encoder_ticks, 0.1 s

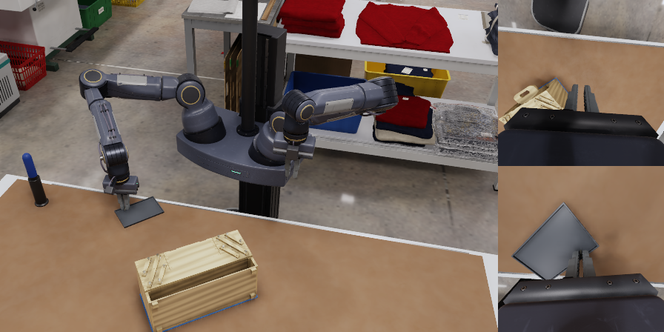R joints 49 66 59 105 -87 71 -154, 450 -238 19, 0 0 -100, 42 -91 0, 7. L joints 85 37 112 106 129 -100 -135, 344 332 313, 0 -1 -100, -26 97 -1, 11. Torso joints 507. Base. Camera 1377 706 1186, -71 -35 -62, -46 89 2
2602,2801,2718,3247,1064,2854,296,7,3019,2472,3321,3258,3510,909,515,11,507,0,0,2048

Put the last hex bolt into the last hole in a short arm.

2602,2797,2721,3248,1069,2856,294,7,3019,2472,3320,3258,3510,908,514,11,508,0,0,2048
